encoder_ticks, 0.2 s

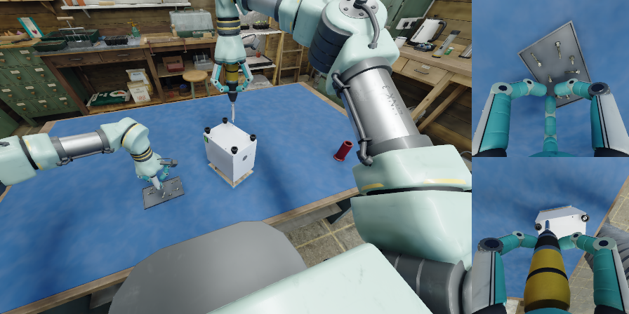R joints 116 19 -103 55 -114 128 4, 602 -182 328, -2 -3 -100, -97 25 1, 31, tips 0 -30 135, 21 9 133, -17 7 131. L joints 91 27 -108 88 -113 86 -135, 542 138 37, 0 0 -100, -99 -16 0, 14, tips 0 16 133, 13 -8 132, -13 -7 133. Torso joints 294. Base. Head -19 47. Camera 103 -26 569, 65 -22 -73, -32 -95 0
3365,2268,876,2675,755,3505,2097,31,0,-30,135,21,9,133,-17,7,131,3088,2351,820,3045,759,3027,508,14,0,16,133,13,-8,132,-13,-7,133,294,0,0,2048,1834,2578

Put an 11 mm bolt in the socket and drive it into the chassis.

3363,2272,881,2688,754,3500,2109,16,0,-13,126,2,-4,118,-2,-3,119,3088,2351,820,3046,759,3027,509,15,0,15,133,13,-8,132,-12,-7,133,294,0,0,2048,1836,2578
